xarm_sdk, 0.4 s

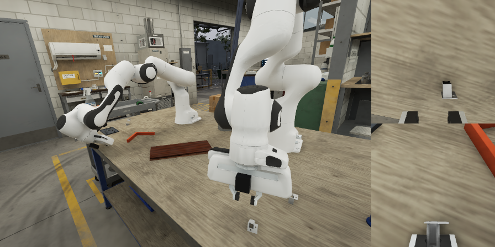R 658 -377 777, -66 -29 -69, -40 91 0, 12. L 569 472 833, 11 4 -99, -34 94 0, 30. Camera 923 667 1168, -62 -72 -30, -74 67 -7
right.set_servo_cartesian([658.2, -376.6, 777.2, 179.7, -46.5, -156.0])
right.set_gripper_position(133)
left.set_servo_cartesian([569.2, 472.3, 833.1, -180.0, 7.0, -160.2])
left.set_gripper_position(320)

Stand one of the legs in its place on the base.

right.set_servo_cartesian([658.1, -376.7, 780.2, 180.1, -46.1, -156.3])
right.set_gripper_position(101)
left.set_servo_cartesian([569.2, 472.4, 833.1, -180.0, 7.0, -160.2])
